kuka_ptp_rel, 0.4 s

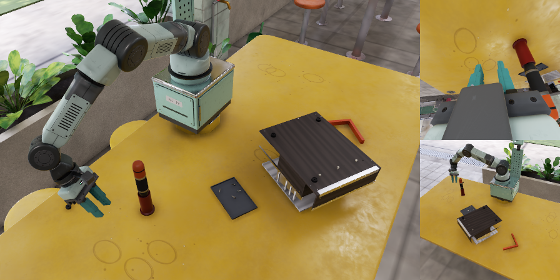R joints 79 63 -20 73 49 68 44, 98 -588 124, 44 17 -88, -31 95 3, 31. Camera 673 -879 911, -42 60 -68, 82 57 0

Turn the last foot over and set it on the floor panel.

PTP_REL {A1 10.03, A2 4.73, A3 0.34, A4 -3.76, A5 3.44, A6 1.02, A7 -2.00}
